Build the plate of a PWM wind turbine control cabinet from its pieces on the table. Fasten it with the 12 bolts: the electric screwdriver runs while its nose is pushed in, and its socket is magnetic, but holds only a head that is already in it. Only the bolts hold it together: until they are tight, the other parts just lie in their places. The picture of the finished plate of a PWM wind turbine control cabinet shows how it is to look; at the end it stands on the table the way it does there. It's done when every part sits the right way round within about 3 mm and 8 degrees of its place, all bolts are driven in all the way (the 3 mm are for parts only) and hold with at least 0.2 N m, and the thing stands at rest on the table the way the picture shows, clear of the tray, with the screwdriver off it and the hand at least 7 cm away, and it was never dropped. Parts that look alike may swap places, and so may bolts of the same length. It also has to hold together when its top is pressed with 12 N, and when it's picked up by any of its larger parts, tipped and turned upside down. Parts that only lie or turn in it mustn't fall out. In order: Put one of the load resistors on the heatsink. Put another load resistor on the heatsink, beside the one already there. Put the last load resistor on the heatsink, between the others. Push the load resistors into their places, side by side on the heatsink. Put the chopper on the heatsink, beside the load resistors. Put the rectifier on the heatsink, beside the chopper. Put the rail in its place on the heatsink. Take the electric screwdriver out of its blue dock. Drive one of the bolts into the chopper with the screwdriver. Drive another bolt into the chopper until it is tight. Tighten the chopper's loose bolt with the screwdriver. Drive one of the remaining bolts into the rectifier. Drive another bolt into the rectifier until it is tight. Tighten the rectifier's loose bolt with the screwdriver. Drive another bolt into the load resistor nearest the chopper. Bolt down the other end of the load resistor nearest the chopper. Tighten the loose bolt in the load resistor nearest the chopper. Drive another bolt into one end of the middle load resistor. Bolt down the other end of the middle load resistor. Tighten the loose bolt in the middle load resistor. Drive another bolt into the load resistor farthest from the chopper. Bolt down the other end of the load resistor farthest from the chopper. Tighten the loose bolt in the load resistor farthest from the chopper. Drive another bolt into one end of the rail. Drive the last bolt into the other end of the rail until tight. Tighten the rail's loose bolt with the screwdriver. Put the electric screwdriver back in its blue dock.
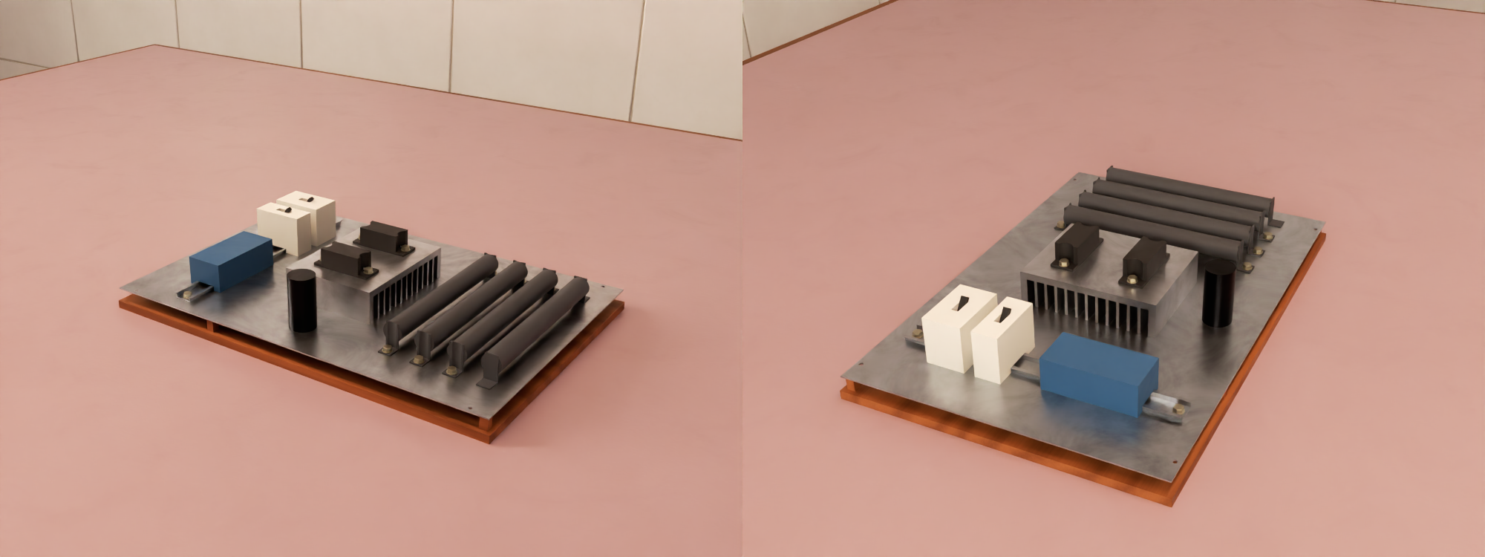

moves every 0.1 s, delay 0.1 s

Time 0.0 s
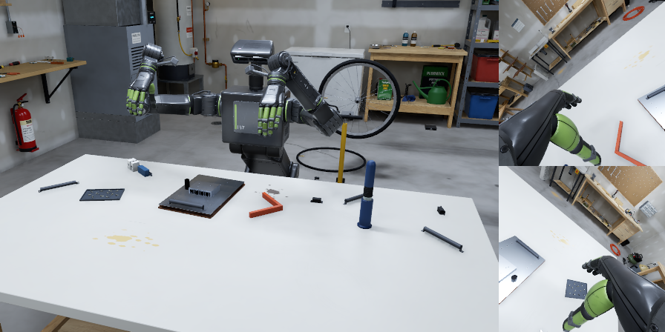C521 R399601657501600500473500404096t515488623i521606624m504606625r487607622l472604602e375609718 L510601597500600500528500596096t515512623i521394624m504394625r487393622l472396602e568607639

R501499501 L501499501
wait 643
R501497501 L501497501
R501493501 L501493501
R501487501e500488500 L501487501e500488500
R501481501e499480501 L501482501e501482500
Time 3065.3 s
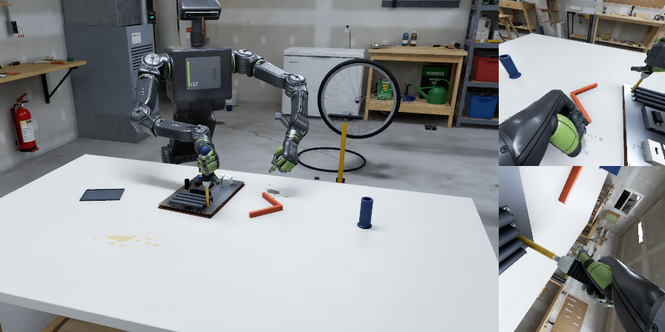C521 R452640588455527415589505454000t565596578i521530570m505529561r489528555l473537570e388616679 L518656639437577492475490596000t521456580i517453624m506456574r490460566l478462560e547594740

hold
hold
hold
hold
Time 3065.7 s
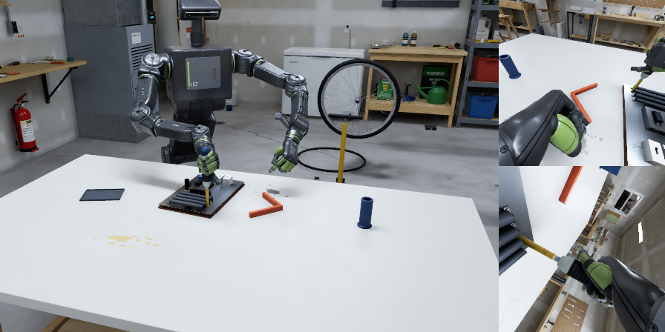C521 R452640588455527415589505454000t565596578i521530570m505529561r489528555l473537570e388616679 L518656639437577492475490596000t521456580i517453624m506456574r490460566l478462560e547594740

hold
R499504501
hold
hold
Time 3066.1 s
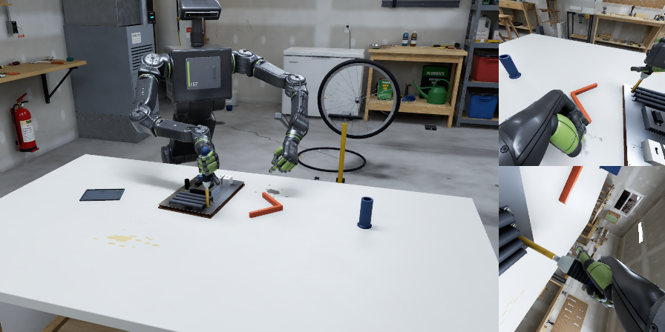C521 R452640588455527415589505455000t565596578i521530570m505529561r489528555l473537570e389616679 L518656639437577492475490596000t521456580i517453624m506456574r490460566l478462560e547594740

hold
R499503501
hold
hold
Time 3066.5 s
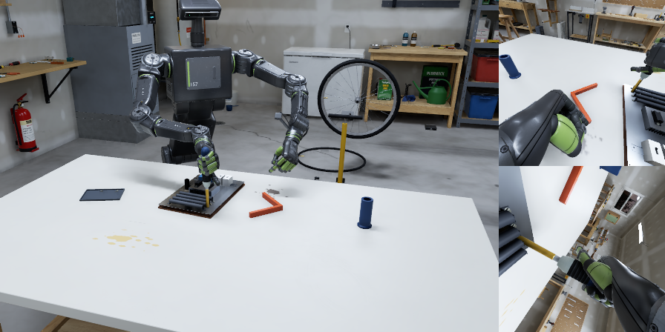C521 R452640588455527415589505455000t565596578i521530570m505529561r489528555l473537570e389616679 L518656639437577492475490596000t521456580i517453624m506456574r490460566l478462560e547594740

hold
hold
hold
hold
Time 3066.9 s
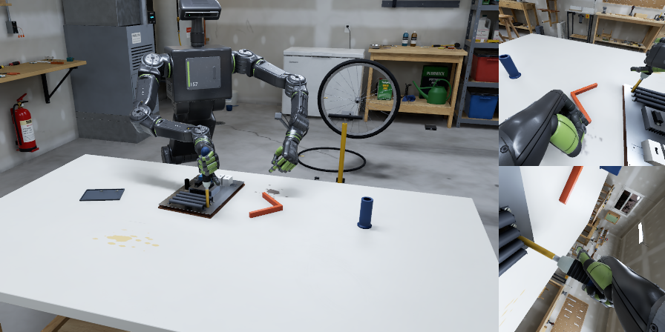C521 R452640588455527415589505455000t565596578i521530570m505529561r489528555l473537570e389616679 L518656639437577492475490596000t521456580i517453624m506456574r490460566l478462560e547594740

hold
hold
hold
hold
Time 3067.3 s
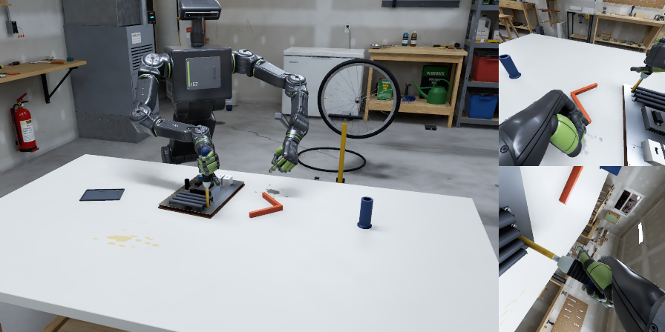C521 R452640588455527415589505455000t565596578i521530570m505529561r489528555l473537570e389616679 L518656639437577492475490596000t521456580i517453624m506456574r490460566l478462560e547594740

hold
hold
hold
hold
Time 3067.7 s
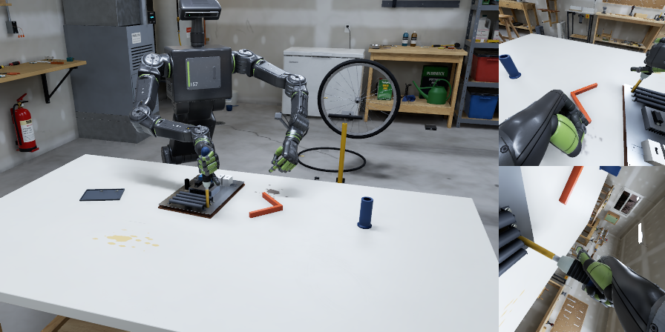C521 R452640588455527415589505455000t565596578i521530570m505529561r489528555l473537570e388616679 L518656639437577492475490596000t521456580i517453624m506456574r490460566l478462560e547594740

hold
hold
hold
R499503501
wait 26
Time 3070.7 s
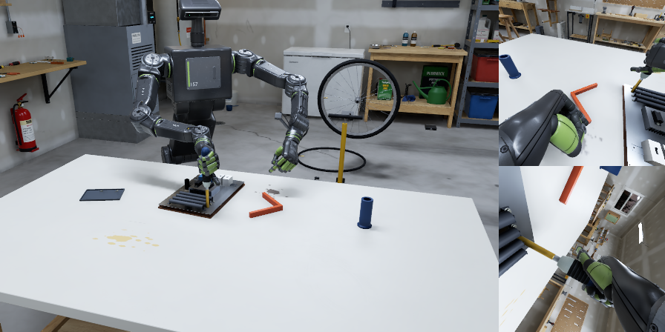C521 R452640588455527415589505455000t565596578i521530570m505529561r489528555l473537570e389616679 L518656639437577492475490596000t521456580i517453624m506456574r490460566l478462560e547594740

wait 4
R499500502
R499496502
R500494502
R500493503
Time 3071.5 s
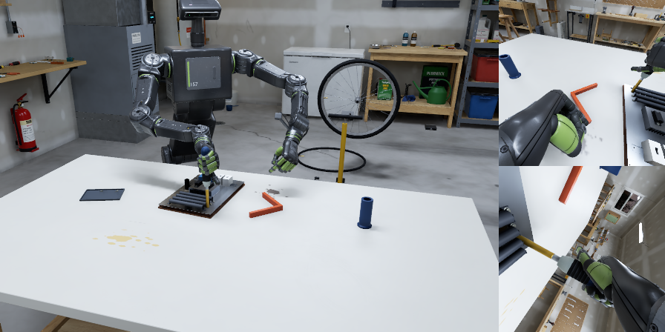C521 R452640588455527415589505454000t565596578i521530570m505529561r489528555l473537570e388616679 L518656639437577492475489596000t521456580i517453624m506456574r490460566l478462560e547594740

R500492503
R500491502499500500500
R499490502
R499485501e499492495
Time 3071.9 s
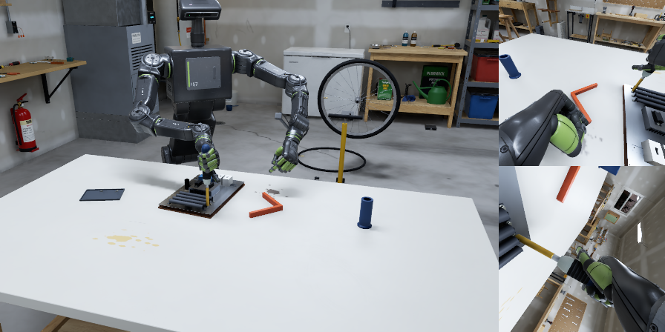C521 R452637588455525415589505454000t565596578i521530570m505529561r489528555l473537570e388616678 L518656639437577492475490596000t521456580i517453624m506456574r490460566l478462560e547594740

R500485501
R500491501
hold
hold
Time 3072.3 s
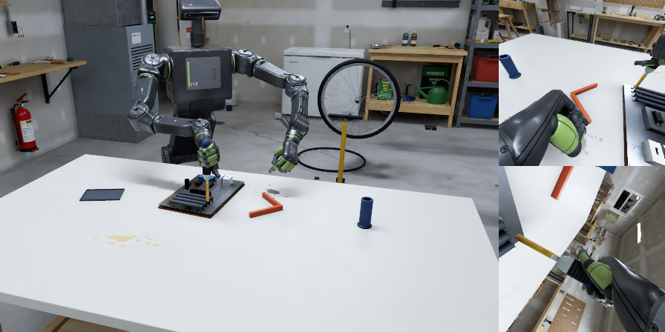C521 R452633589455525415589505454000t565596578i521530570m505529561r489528555l473537570e387614677 L518656639437577492475490596000t521456580i517453624m506456574r490460566l478462560e547594740

hold
hold
R499498501501500499500
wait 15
R498497502
R492492505
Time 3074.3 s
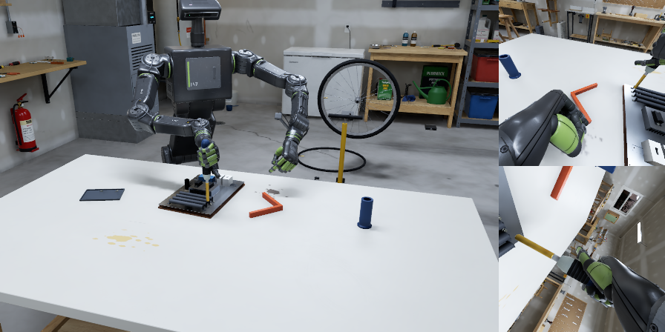C521 R452633588455526415589505454000t565596578i521530570m505529561r489528555l473537570e387614677 L518656639437577492475490596000t521456580i517453624m506456574r490460566l478462560e547594740

R483487508
R471489512
R461495516
R456499517
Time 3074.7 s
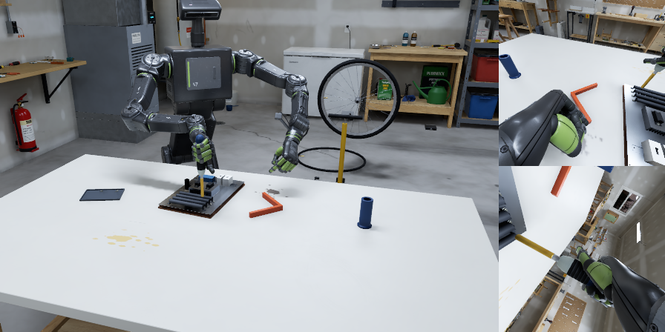C521 R446630591455526415589504455000t565596578i521530570m505529561r489528555l473537570e379613677 L518656639437577492475490596000t521456580i517453624m506456574r490460566l478462560e547594740

R456501517
R461502516
R467503514
R474504510e477495508
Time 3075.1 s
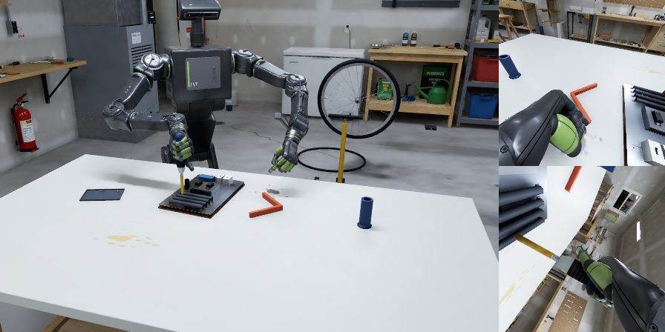C521 R427631598455526415589504455000t565596578i521530570m505529561r489528555l473537570e360613682 L517656639437577492475490596000t521456580i517453624m506456574r490460566l478462560e547594740

R481504508
R488505506
R494505504
R498502502
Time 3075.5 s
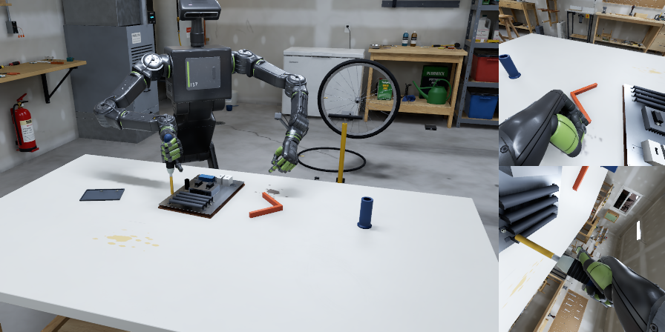C521 R418633601455526415589504455000t565596578i521530570m505529561r489528555l473537570e351612686 L517656639437577492475490596000t521456580i517453624m506456574r490460566l478462560e547594740

hold
hold
R500498502
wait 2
R500498501
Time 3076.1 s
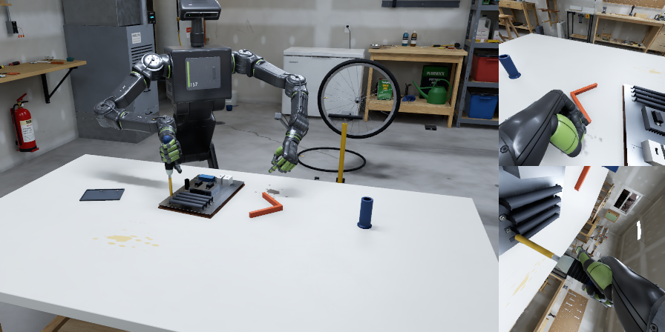C521 R418634602455526415589505454000t565596578i521530570m505529561r489528555l473537570e351612686 L517656639437577492475490596000t521456580i517453624m506456574r490460566l478462560e547594740

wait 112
R500500502
R501504502500500500500
R501505502
R501505501
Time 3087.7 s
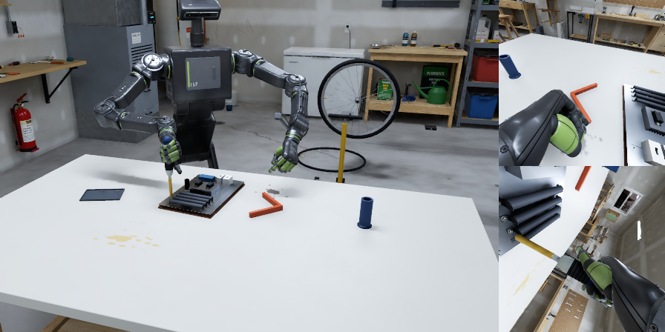C521 R418635602455526415589505454000t565596578i521530570m505529561r489528555l473537570e351613687 L517656639437577492475490596000t521456580i517453624m506456574r490460566l478462560e547594740

R501504501
R501502502
R500500502
R500499501
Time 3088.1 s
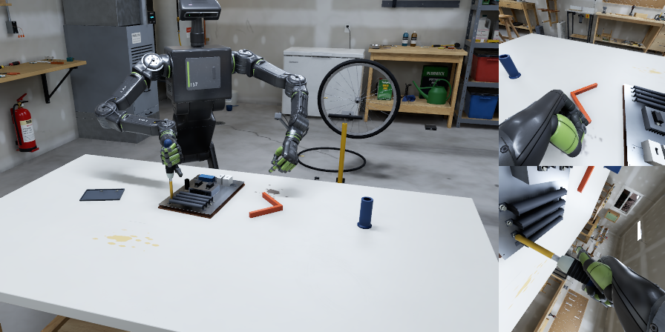C521 R418638602455526415589505454000t565596578i521530570m505529561r489528555l473537570e352614687 L517656639437577492475490596000t521456580i517453624m506456574r490460566l478462560e547594740

hold
hold
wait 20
R500499502
hold
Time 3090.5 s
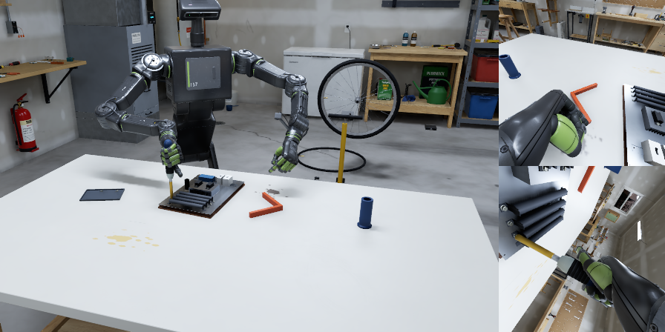C521 R418638602455526415589505454000t565596578i521530570m505529561r489528555l473537570e352614687 L517656639437577492475490596000t521456580i517453624m506456574r490460566l478462560e547594740

R500500501
hold
R501499500
hold
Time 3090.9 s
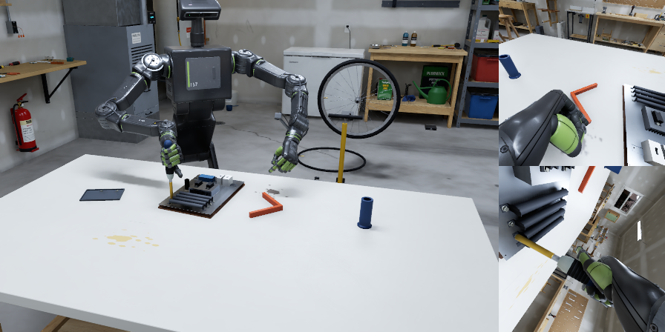C521 R418638602455526415589505454000t565596578i521530570m505529561r489528555l473537570e352614687 L517656639437577492475490596000t521456580i517453624m506456574r490460566l478462560e547594740

R501499502
hold
hold
hold
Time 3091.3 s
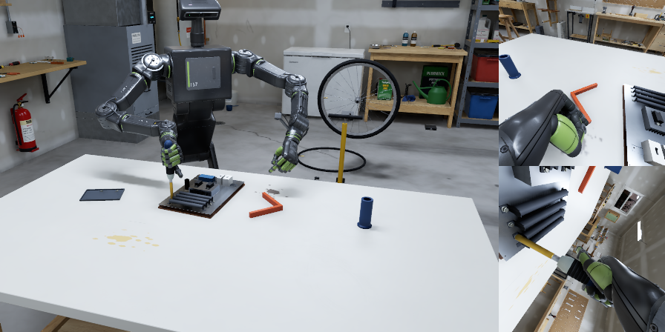C521 R418639602455526415589505454000t565596578i521530570m505529561r489528555l473537570e352614687 L517656639437577492475490596000t521456580i517453624m506456574r490460566l478462560e547594740

R500499502
R499499502
hold
R499499501
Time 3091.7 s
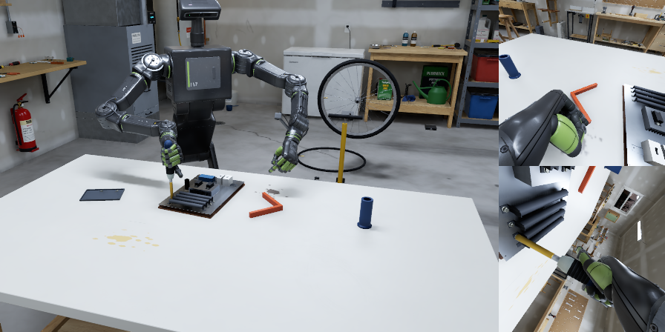C521 R418639602455526415589505454000t565596578i521530570m505529561r489528555l473537570e352614687 L517656639437577492475490596000t521456580i517453624m506456574r490460566l478462560e547594740

hold
R500499501
R500500500
R500501500
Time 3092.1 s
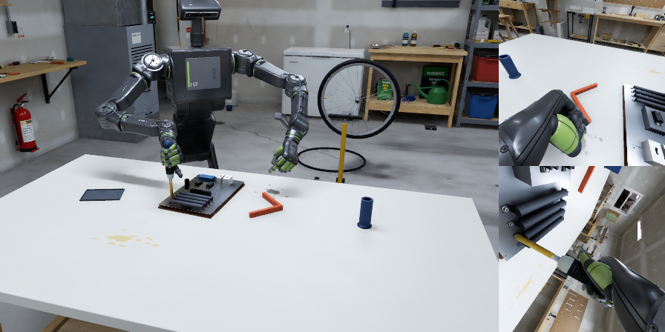C521 R418639602455526415589504454000t565596578i521530570m505529561r489528555l473537570e352614687 L518656639437577492475490596000t521456580i517453624m506456574r490460566l478462560e547594740

R500502500
R500503500
R500503501
R500504501
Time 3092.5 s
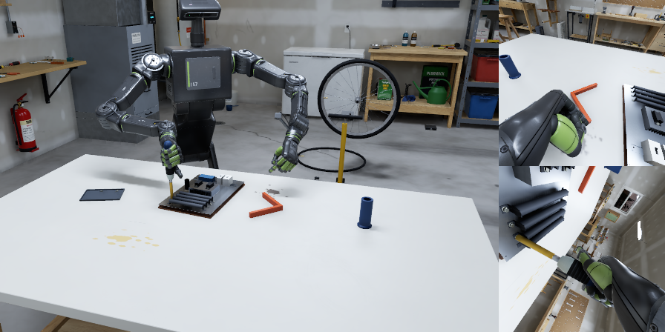C521 R418639601455527415589504454000t565596578i521530570m505529561r489528555l473537570e352615687 L517656639437577492475490596000t521456580i517453624m506456574r490460566l478462560e547594740

R500505501
R500505501
R500504501
hold
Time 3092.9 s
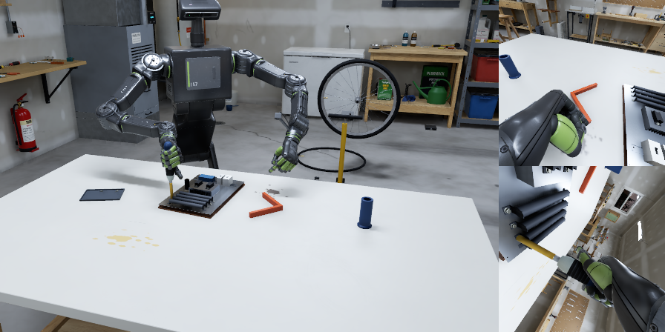C521 R418640601455527415589504454000t565596578i521530570m505529561r489528555l473537570e352615687 L517656639437577492475490596000t521456580i517453624m506456574r490460566l478462560e546594740

hold
hold
hold
hold
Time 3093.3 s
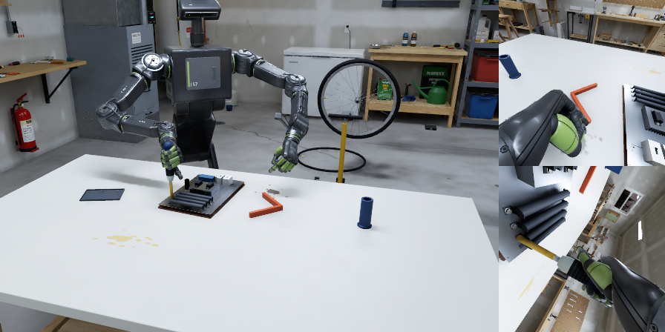C521 R418640601455527415589505454000t565596578i521530570m505529561r489528555l473537570e352615687 L517656639437577492475490596000t521456580i517453624m506456574r490460566l478462560e546594740

hold
hold
hold
hold
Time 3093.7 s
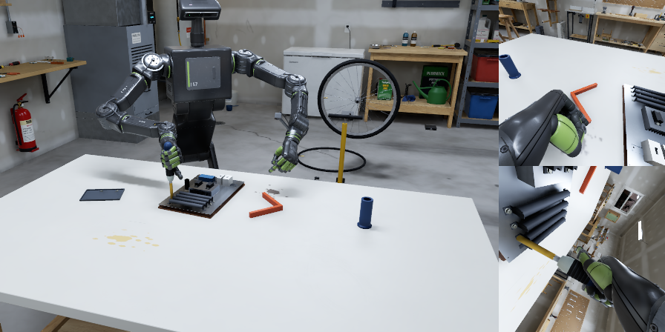C521 R418640601455527415589505454000t565596578i521530570m505529561r489528555l473537570e352615687 L517656639437577492475490596000t521456580i517453624m506456574r490460566l478462560e546594740

hold
hold
hold
hold
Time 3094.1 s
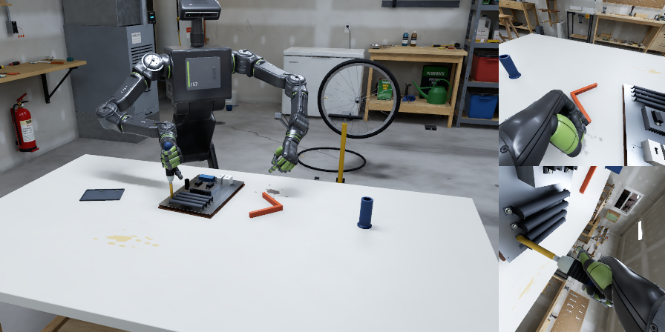C521 R418640601455527415589505454000t565596578i521530570m505529561r489528555l473537570e352615687 L517656639437577492475490596000t521456580i517453624m506456574r490460566l478462560e546594740

hold
hold
hold
hold
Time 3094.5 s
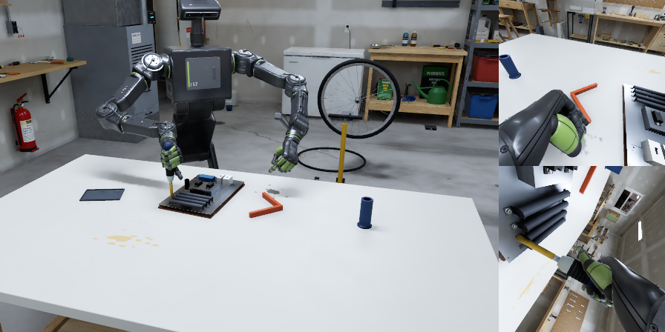C521 R418640601455527415589505455000t565596578i521530571m505529561r489528556l473537570e352615687 L517656639437577492475490596000t521456580i517453624m506456574r490460566l478462560e546594740

hold
hold
hold
hold
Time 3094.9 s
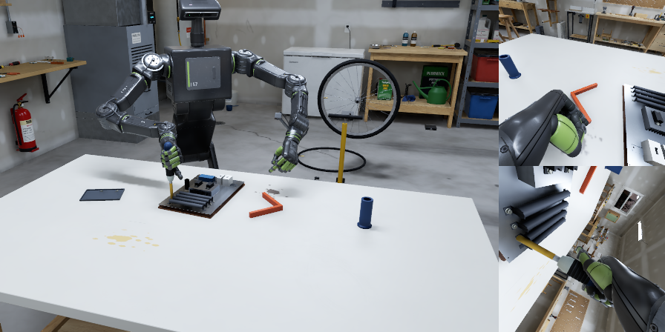C521 R418640601455527415589505454000t565596578i521530570m505529561r489528555l473537570e352615687 L518656639437577492475490596000t521456580i517453624m506456574r490460566l478462560e546594740

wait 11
R500501502
R500498502
R500495502
R500494502
R501493502
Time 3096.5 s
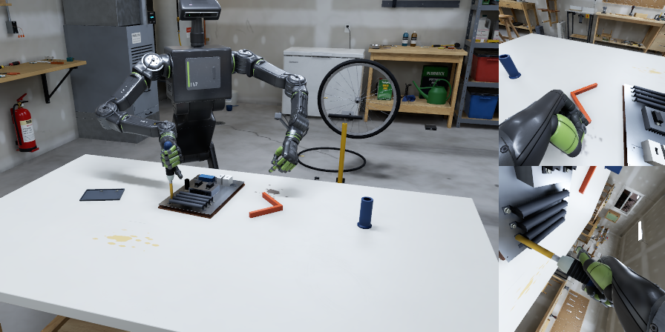C521 R418640602455527415589505454000t565596578i521530570m505529561r489528555l473537570e352615687 L517656639437577492475489596000t521456580i517453624m506456574r490460566l478462560e546594740

R500491502
R500489502
R500486502
R500483501
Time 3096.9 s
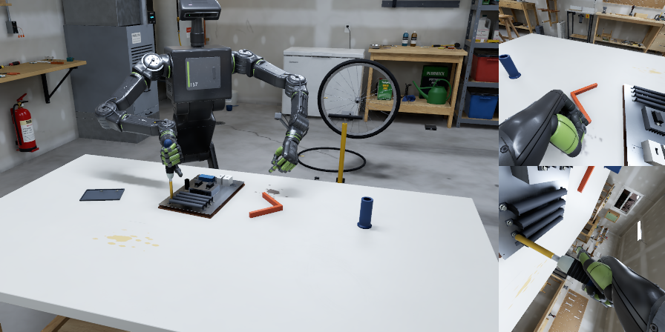C521 R418637602455526415589505454000t565596578i521530570m505529561r489528555l473537570e352614687 L518656639437577492475490596000t521456580i517453624m506456574r490460566l478462560e547594740

R499489500
hold
R500498502
hold
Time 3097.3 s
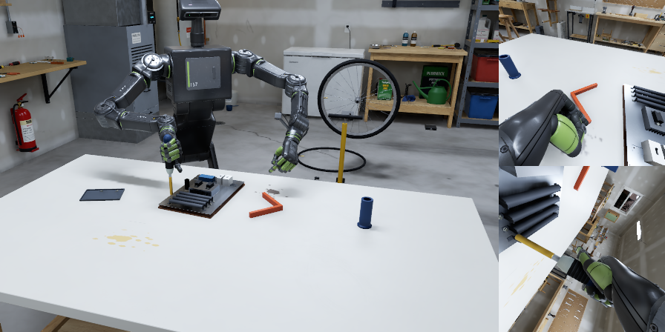C521 R418633602455526415589505454000t565596578i521530570m505529561r489528555l473537570e351613686 L517656639437577492475490596000t521456580i517453624m506456574r490460566l478462560e547594740

hold
hold
hold
hold
hold
hold
hold
hold
hold
hold
R500498501
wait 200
R502491503500501500500
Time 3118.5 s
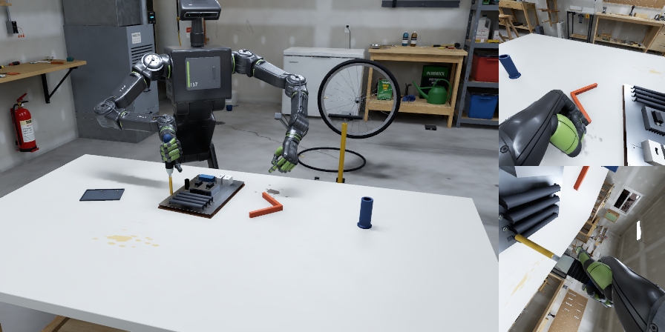C521 R418633602455526415589505454000t565596578i521530570m505529561r489528555l473537570e351613686 L517656639437577492475490596000t521456580i517453624m506456574r490460566l478462560e547594740

R504481505500503500500e505494494
R509475510500507500500
R514474515501512500500
R522476522501515499500
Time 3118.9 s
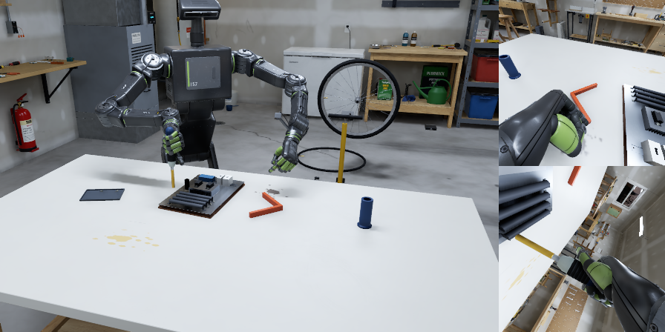C521 R420626605448526418585505448000t565596578i521530570m505529561r489528555l473537570e354611684 L517656639437577492475490596000t521456580i517453624m506456574r490460566l478462560e547594740

R528477527500516500500
R533483530500516500500
R535489531500516500500
R535496532500516500500e560505496
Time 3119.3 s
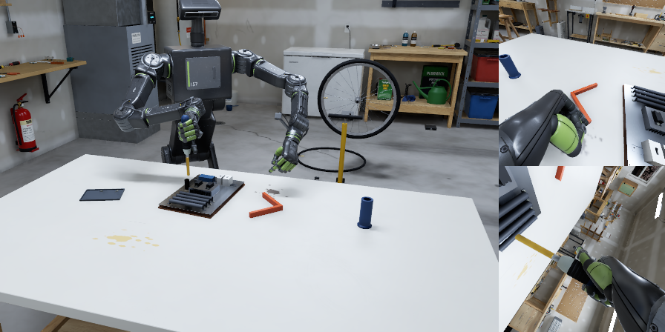C521 R432618616431526432571505430000t565596578i521530570m505529561r489528555l473537570e373615680 L518656639437577492475489596000t521456580i517453624m506456574r490460566l478462560e547594740

R533501532500516500500
R529504528500516500500
R523506524500515500500
R516506518500512499500e536507513
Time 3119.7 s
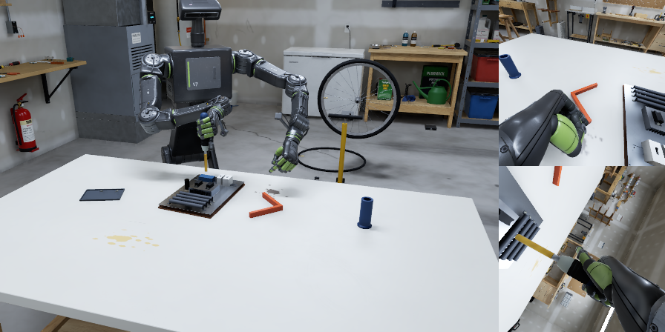C521 R445619630417525450553505415000t565596578i521530570m505529561r489528555l473537570e397617680 L518656639437577492475490596000t521456580i517453624m506456574r490460566l478462560e547594740

R511506513501509499500e529513518
R505505509501505500500
R501501504500502500500
R499499501
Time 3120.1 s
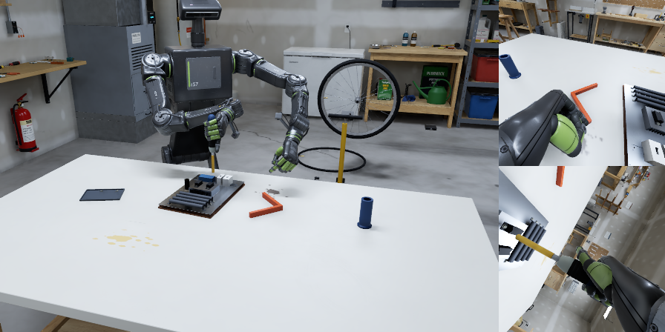C521 R449622635412525460543505410000t565596578i521530570m505529561r489528555l473537570e409621686 L518656639437577492475490596000t521456580i517453624m506456574r490460566l478462560e547594740

hold
hold
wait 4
B499497496
B496487484
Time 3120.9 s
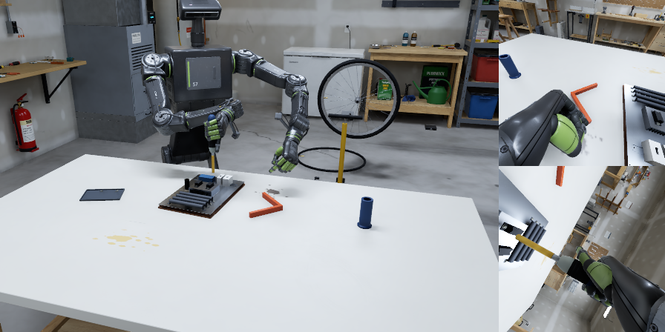C521 R449622635412525460542505410000t565596578i521530570m505529561r489528555l473537570e409621686 L518656639437577492475490596000t521456580i517453624m506456574r490460566l478462560e547594740

B490473467
B485460451
B481451440
B480446434
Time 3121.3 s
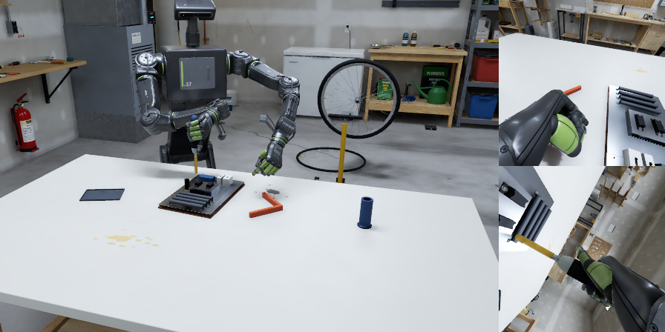C521 R427622634409525468534505406000t565596578i521530570m505529561r489528555l473537570e389621688 L495656632436577497483489598000t521456580i517453624m506456574r490460566l478462560e532593729

B479446434
B481451439
B484459449
B489470462
